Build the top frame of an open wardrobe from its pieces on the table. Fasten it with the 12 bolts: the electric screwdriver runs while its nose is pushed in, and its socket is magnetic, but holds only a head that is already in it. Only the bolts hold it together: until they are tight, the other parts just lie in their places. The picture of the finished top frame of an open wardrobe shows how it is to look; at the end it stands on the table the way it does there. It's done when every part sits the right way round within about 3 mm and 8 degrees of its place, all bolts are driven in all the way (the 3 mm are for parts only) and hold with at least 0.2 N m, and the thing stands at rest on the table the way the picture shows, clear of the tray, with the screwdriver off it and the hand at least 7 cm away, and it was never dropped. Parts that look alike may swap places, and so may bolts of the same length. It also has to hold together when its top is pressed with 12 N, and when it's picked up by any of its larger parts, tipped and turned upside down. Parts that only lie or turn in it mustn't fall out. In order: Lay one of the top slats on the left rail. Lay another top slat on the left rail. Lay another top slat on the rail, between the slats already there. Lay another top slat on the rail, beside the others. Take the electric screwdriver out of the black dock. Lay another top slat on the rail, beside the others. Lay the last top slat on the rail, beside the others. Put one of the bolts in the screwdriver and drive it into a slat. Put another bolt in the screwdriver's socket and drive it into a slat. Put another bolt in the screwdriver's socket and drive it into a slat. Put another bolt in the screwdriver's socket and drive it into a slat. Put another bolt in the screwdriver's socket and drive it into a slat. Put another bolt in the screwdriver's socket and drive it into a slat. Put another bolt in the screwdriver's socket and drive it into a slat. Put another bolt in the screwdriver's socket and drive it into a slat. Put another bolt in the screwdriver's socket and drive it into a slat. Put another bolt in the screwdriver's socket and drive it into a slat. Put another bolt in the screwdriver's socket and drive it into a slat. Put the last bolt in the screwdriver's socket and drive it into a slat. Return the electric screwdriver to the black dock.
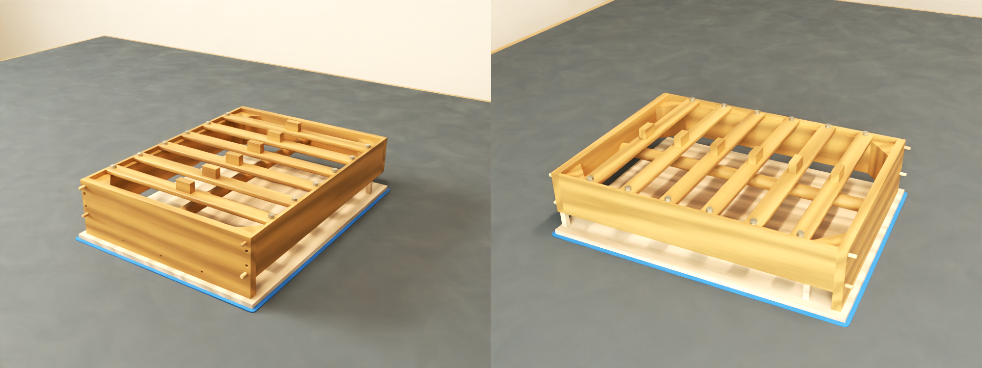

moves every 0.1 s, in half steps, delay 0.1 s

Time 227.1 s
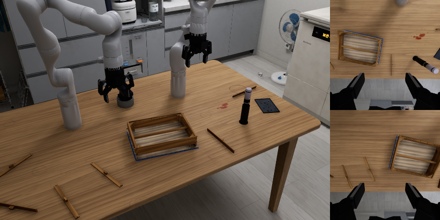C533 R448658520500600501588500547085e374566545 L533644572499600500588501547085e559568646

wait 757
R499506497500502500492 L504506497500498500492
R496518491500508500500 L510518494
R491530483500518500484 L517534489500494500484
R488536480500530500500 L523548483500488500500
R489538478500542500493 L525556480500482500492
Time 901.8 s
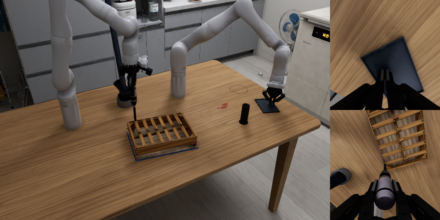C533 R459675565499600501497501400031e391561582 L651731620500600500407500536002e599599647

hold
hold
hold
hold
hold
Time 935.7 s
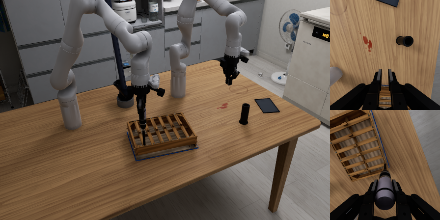C533 R473675516499600501497501400031e418571566 L580681598500600500537500407014e530561644

hold
hold
hold
hold
hold
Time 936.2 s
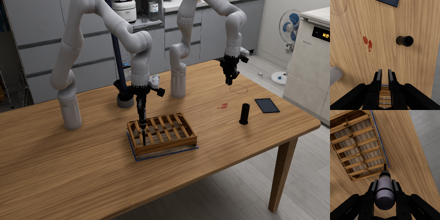C533 R473675516499600501497501400031e418571567 L580681598500600500537500407014e530561644

hold
hold
hold
hold
hold
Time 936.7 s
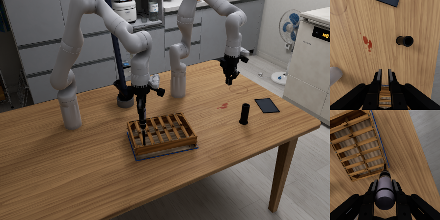C533 R473675516499600501497501400031e418571567 L580681598500600500537500407014e530561644

hold
hold
hold
hold
hold
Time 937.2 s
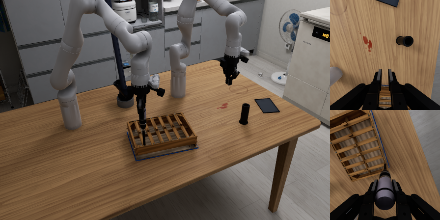C533 R473675516499600501497501400031e418571567 L580681598500600500537500407014e530561644

hold
hold
hold
hold
hold
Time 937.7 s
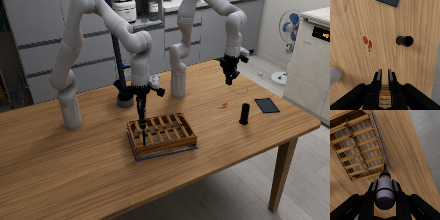C533 R473675516499600501497501400031e418571567 L580681598500600500537500407014e530561644

hold
hold
R498502499
R497506501
R496512503
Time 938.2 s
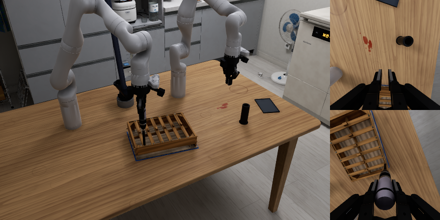C533 R472675516500600501497501400031e418571566 L580681598500600500537500407014e530561644

R496514503
R498514503
hold
hold
R496512503
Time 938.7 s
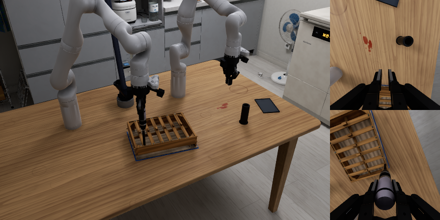C533 R472676517500600500497500400031e418570567 L580681598500600500537500407014e530561644

hold
hold
R499512502
hold
hold
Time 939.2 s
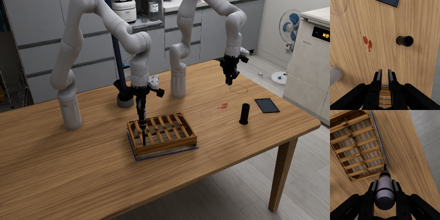C533 R472676517500600500497500400031e418570567 L580681598500600500537500407014e530561644

hold
R496512503
hold
R497512501
R499512502
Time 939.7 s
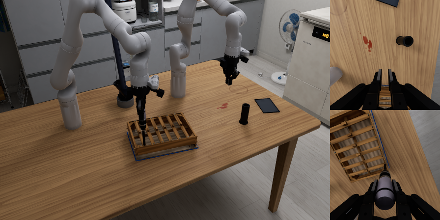C533 R472677517500600500497500400031e417570567 L580681598500600500537500407014e530561644

hold
hold
hold
hold
hold
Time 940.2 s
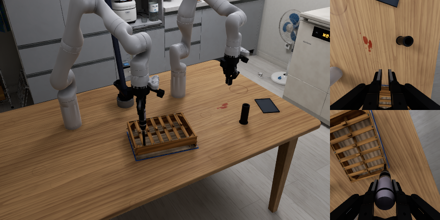C533 R472677517500600500497500400031e418570567 L580681598500600500537500407014e530561644

hold
hold
R497512501
hold
hold
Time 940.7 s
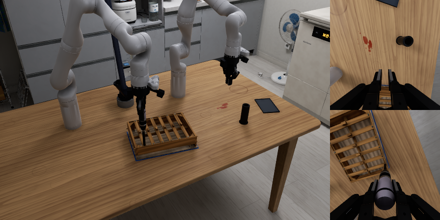C533 R472677517500600500497500400031e418571567 L580681598500600500537500407014e530561644

hold
R498512503
hold
hold
hold
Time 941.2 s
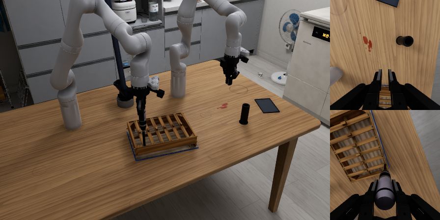C533 R472677517500600500497500400031e418570567 L580681598500600500537500407014e530561644

R499512502
hold
hold
hold
R497512501
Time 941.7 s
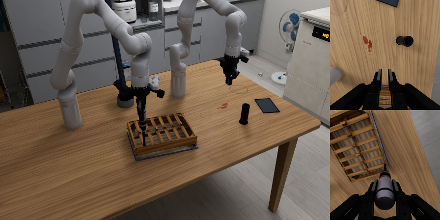C533 R472677517500600500497500400031e418571567 L580681598500600500537500407014e530561644

hold
hold
hold
hold
R497512501
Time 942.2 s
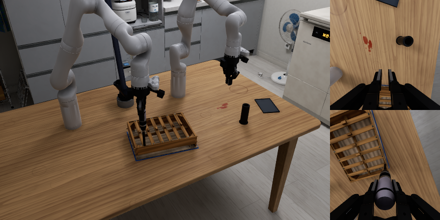C533 R472677517500600500498500400031e418571566 L580681598500600500537500407014e530561644

hold
hold
hold
hold
hold
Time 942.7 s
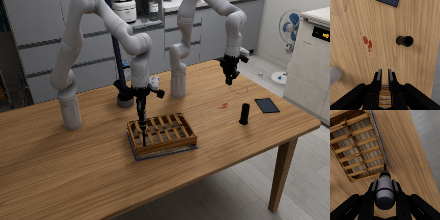C533 R472677517500600500497500400031e418571566 L580681598500600500537500407014e530561644

hold
hold
hold
hold
hold
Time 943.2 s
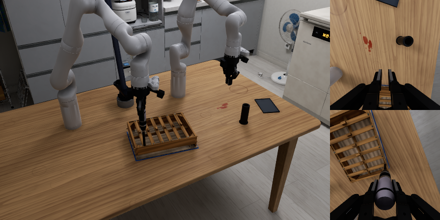C533 R472677517500600500497500400031e418571566 L580681598500600500537500407014e530561644

hold
hold
hold
hold
hold
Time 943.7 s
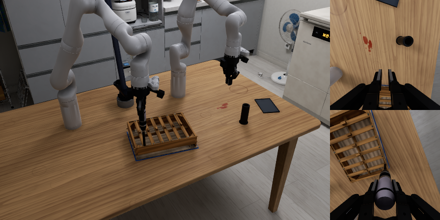C533 R472677517500600500497500400031e418571566 L580681598500600500537500407014e530561644

hold
hold
hold
hold
hold
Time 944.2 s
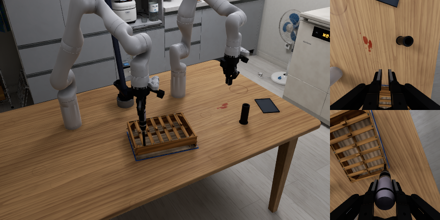C533 R472677517500600500497500400031e418571566 L580681598500600500537500407014e530561644

hold
hold
hold
hold
hold
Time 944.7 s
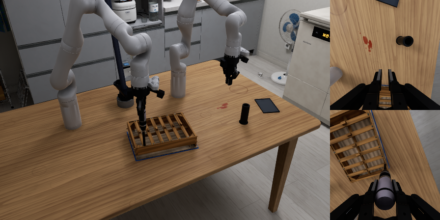C533 R472677517500600500497500400031e418571566 L580681598500600500537500407014e530561644

hold
hold
hold
hold
hold
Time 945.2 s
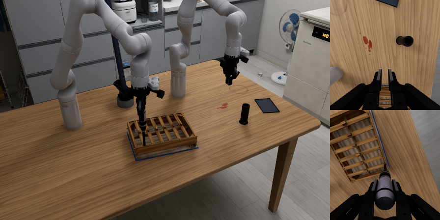C533 R472677517500600500497500400031e418571566 L580681598500600500537500407014e530561644

hold
R496504503
R496492503
R498480503
R502474505501502503500
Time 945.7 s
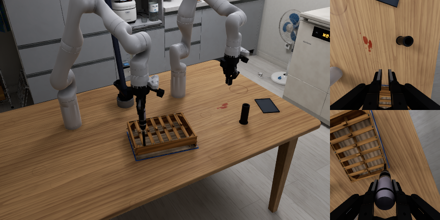C533 R472676517500600500497500400031e417570567 L580681598500600500537500407014e530561644

R505468507501508503500
R509474509502518501500
R509480512500530500500
R513484514500542500500
R512486516500548500500e513504526
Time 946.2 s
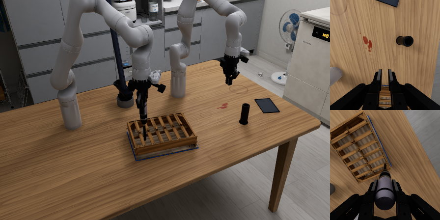C533 R474670520499600501476501403031e418570569 L580681598500600500537500407014e530561644

R510490515500552500500
R511490517500554500500
R512492516498554499500
R512494516498552499500
R510494515500550500500e512504520
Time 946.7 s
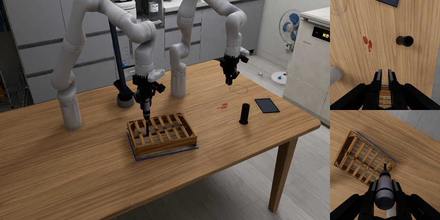C533 R477668524500600501433500426031e420571575 L580681598500600500537500407014e530561644

R510494515500550500500
R512494516500552500500
R511496517500554500500
R511498517500554500500
R514498517500554500500
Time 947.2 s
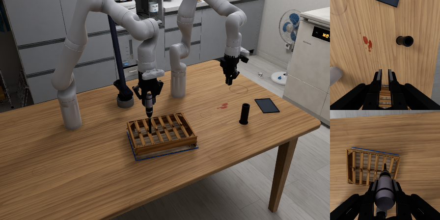C533 R480667529501600501406501466031e423572580 L580681598500600500537500407014e530561644

R512498516500554500500
R512496516500552500500e514508524
R512496516500554500500
R513498518500554500500
R513498518500554500500
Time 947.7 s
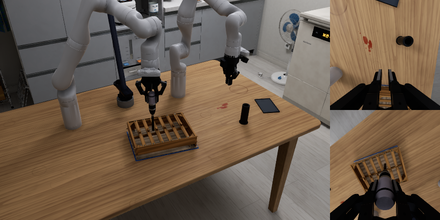C533 R483666533501600501401501516031e426574585 L580681598500600500537500407014e530561644

R512496516500554500500
R512496516500554500500
R514498517500554500500
R513500518500554500500
R511498517500552500500
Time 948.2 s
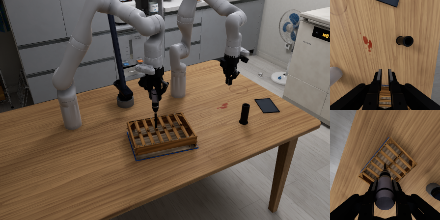C533 R487666537501600500422501562031e429576591 L580681598500600500537500407014e530561644

R511496517500552500500e517514528
R514496517500548500500
R514498519500536500500
R513496518500524500500
R512498516500512500500
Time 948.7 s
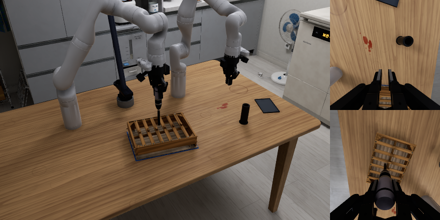C533 R490666542501600500450501587031e433579597 L580681598500600500537500407014e530561644

R510498515500504500500
R508498511
R505498507
hold
hold
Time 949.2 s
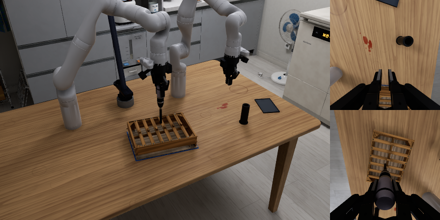C533 R492665545501600499452501587031e433580598 L580681598500600500537500407014e530561644

R500498500500502500500
hold
hold
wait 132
L495500497499500502511
L483498489497500505500
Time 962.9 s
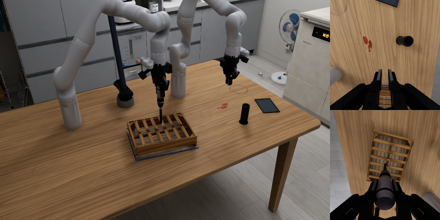C533 R492665545501600499452501588031e433580598 L580681598500600500537500407014e530561644

L466496479495500513521
L443492463490498526500
L422490452486496538510
L408490444481496547500e535508490
L405488440477496554505
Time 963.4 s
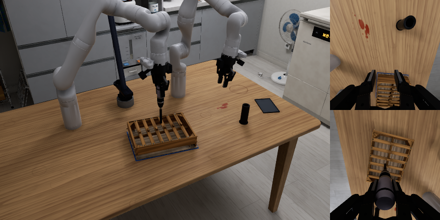C533 R492665545501600499452501588031e433580598 L565679589479597491538500408048e534562642

L403486439475494557500
L403484439473494556507
L403484439473494556500
L404482438472494558500
L404484438472494558500
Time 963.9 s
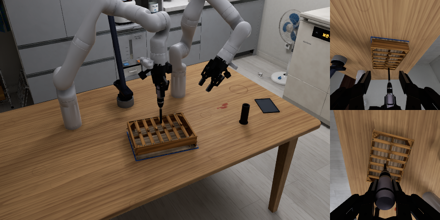C533 R492665545501600499452501588031e433580598 L540675573437572471542500409063e547567635

L405486440472494555500
L406488443473494553500
L407490446475494550500
L412494449480494539500
L421498456484496528500
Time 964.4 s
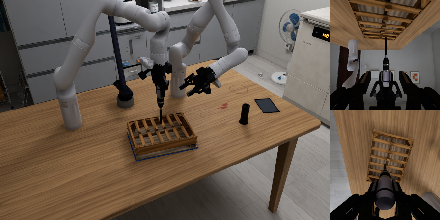C533 R492665545501600499452501588031e433580598 L515672558415529456546500411063e565579620

L440502469491496516500
L460506478496498507500
L475504488
L486504492499498502500
hold
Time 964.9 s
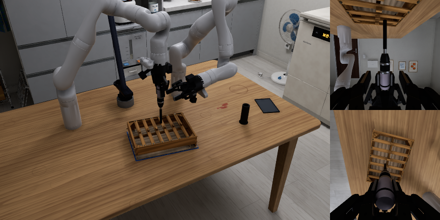C533 R492665545501600499452501588031e433580598 L503672551413518453547500412063e567584613

hold
hold
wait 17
L498500499
L491500495
L480502491
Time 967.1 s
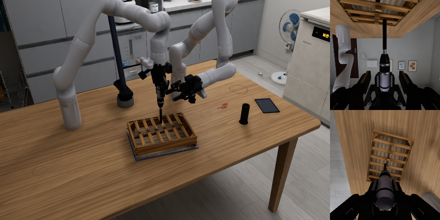C533 R492665545501600499452501588031e433580598 L503673550414517453548500412063e567584613

L466506483
L456508476
L456508476
L465506481
L476506486
